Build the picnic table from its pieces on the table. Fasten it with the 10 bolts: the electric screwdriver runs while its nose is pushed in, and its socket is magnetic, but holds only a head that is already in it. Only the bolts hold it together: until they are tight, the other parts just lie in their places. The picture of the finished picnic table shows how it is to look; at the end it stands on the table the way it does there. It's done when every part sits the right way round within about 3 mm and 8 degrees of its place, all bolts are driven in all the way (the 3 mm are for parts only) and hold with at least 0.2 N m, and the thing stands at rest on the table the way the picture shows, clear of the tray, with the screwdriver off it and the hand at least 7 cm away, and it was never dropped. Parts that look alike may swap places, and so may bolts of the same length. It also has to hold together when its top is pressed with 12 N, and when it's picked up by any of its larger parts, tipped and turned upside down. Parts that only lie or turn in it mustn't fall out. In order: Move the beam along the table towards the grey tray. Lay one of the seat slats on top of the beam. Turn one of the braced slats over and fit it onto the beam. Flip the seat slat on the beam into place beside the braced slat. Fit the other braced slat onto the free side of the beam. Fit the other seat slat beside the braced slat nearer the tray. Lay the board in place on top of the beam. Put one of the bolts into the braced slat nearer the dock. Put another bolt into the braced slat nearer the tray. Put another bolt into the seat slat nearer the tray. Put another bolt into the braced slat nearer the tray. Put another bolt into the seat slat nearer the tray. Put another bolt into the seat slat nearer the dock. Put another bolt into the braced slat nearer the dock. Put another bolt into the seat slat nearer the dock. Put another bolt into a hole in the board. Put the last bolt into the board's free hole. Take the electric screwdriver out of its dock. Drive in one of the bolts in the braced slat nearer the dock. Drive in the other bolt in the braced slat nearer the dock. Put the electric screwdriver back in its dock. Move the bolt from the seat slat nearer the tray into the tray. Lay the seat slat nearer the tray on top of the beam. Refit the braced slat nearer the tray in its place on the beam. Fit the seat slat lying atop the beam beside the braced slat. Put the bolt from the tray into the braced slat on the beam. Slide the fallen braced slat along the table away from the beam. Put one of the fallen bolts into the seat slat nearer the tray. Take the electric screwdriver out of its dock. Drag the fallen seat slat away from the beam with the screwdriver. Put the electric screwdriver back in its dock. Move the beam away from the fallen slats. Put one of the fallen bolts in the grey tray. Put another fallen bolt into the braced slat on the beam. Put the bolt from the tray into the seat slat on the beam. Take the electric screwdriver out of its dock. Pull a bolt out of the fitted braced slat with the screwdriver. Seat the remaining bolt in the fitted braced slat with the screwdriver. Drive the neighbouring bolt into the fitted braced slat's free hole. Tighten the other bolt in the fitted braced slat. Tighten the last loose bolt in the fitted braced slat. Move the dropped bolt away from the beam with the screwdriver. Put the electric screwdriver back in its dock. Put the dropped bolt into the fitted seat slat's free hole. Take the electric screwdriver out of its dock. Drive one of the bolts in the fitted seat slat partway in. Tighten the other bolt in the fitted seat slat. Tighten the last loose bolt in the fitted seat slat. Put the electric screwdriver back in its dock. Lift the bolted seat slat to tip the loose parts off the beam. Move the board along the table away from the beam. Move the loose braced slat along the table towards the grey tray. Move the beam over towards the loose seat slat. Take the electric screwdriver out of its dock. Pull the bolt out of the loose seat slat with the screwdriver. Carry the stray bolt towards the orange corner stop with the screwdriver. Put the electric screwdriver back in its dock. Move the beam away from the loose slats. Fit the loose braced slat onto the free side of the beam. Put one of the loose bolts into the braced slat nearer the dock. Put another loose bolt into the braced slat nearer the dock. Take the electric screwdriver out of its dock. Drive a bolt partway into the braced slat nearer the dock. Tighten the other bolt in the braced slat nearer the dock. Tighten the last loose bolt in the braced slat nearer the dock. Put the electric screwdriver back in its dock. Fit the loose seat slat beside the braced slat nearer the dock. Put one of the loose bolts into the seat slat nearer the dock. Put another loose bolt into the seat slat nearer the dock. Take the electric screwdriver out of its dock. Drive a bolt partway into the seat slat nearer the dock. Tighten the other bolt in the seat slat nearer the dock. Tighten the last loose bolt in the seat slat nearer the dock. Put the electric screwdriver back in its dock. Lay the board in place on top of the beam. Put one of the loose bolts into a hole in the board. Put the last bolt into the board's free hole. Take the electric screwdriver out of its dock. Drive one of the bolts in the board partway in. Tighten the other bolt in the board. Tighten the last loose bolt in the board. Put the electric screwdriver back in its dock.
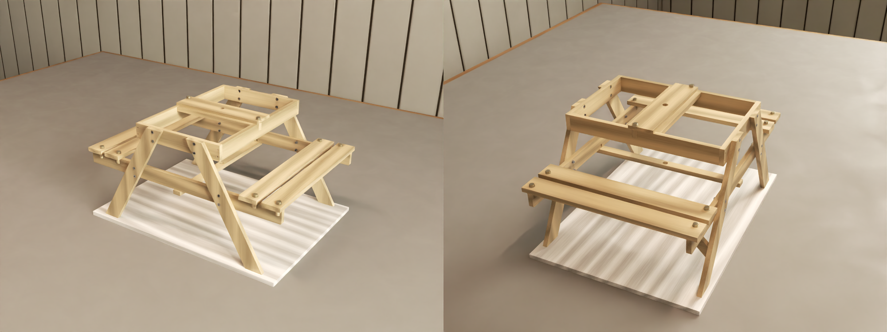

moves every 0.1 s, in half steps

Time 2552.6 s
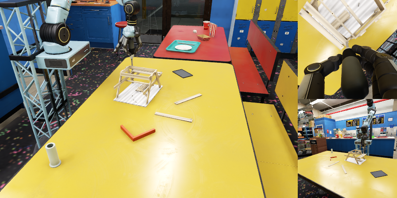C530 R469618632494600499406494466023t500480675i530519677m500526678r470607671e389474663

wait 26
R501496498
hold
R500496500
hold
hold
